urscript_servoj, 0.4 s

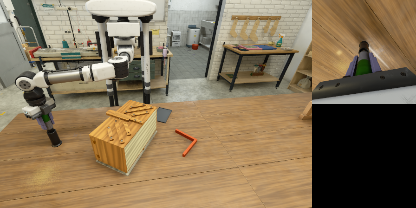R joints -1 93 92 82 -93 -88 39, 688 -380 890, 0 0 -100, -86 50 0, 31. Torso joints 626. Base. Camera 1335 30 1380, -83 14 -54, 15 99 2
servoj([-0.0147, 1.6182, 1.6070, 1.4395, -1.6200, -1.5419, 0.6749])
rq_move(184)
set_torso([0.626])
set_base([0.000, 0.000, 0.0000])

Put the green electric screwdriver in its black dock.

servoj([-0.0128, 1.6158, 1.6185, 1.4374, -1.6192, -1.5305, 0.6757])
rq_move(149)
set_torso([0.625])
